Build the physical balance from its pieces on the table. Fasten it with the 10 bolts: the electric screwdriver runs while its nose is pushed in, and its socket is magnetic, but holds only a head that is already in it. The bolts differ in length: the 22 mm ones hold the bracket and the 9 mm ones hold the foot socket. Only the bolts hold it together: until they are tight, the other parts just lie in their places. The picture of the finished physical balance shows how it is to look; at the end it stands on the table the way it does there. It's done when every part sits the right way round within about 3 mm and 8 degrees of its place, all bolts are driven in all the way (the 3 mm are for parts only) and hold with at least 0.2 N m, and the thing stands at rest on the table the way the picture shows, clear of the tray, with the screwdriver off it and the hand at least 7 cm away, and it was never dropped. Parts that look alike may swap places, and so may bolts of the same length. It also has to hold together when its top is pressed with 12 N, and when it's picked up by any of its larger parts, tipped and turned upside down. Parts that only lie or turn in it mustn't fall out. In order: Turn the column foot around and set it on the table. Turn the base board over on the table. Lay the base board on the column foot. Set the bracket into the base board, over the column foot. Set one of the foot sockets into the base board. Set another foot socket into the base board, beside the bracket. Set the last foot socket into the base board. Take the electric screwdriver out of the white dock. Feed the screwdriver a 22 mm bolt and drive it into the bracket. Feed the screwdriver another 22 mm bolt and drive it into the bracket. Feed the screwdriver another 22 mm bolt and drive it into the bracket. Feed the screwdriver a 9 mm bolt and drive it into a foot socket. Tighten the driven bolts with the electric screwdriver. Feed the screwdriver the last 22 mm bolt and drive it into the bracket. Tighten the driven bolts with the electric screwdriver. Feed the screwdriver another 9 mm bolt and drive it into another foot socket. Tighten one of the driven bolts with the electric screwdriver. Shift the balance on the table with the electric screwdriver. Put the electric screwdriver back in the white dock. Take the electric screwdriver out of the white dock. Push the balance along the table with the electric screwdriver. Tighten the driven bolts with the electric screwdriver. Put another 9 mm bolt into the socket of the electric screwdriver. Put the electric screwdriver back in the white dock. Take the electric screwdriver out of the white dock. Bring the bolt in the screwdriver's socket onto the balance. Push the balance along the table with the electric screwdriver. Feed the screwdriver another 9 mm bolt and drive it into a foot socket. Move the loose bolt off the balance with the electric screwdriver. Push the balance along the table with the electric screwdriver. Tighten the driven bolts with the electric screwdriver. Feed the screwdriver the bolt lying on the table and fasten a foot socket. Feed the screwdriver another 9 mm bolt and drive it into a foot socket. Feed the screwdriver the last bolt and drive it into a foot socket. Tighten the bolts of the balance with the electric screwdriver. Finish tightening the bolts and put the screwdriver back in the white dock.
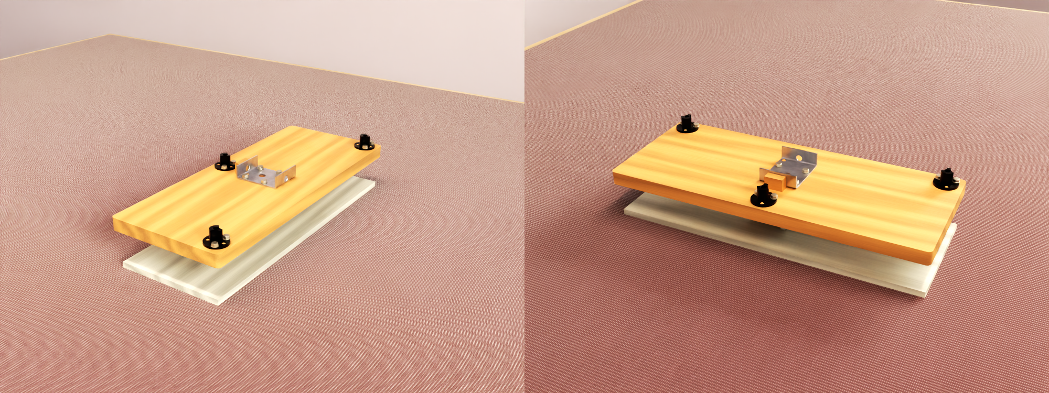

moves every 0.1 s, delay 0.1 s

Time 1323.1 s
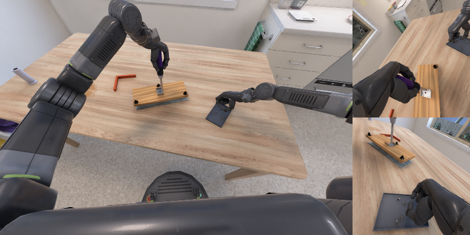C558 R558630351472595485446498584002t517535606i518559607m506543574r490540566l478539560e624550281 L480584374497600494434493425021t515472623i523438624m506433624r489457557l478458551e416564307 E497553

hold
hold
hold
hold
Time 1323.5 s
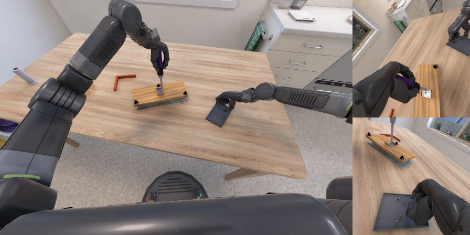C558 R558630351472595485446498584002t517535606i518559607m506543574r490540566l478539560e624550281 L480584374497600493434493425021t515472623i523438624m506433624r489457557l478458551e416564307 E497553

Lm500513495
hold
hold
hold
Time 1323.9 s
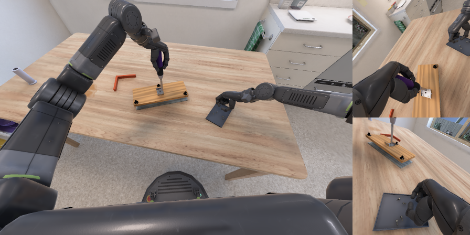C558 R558630351472595485446498584002t517535606i518559607m506543574r490540566l478539560e624550281 L480584374497600493434493425021t515472623i523438624m506433624r489457557l478458551e416564307 E497553

hold
hold
hold
hold
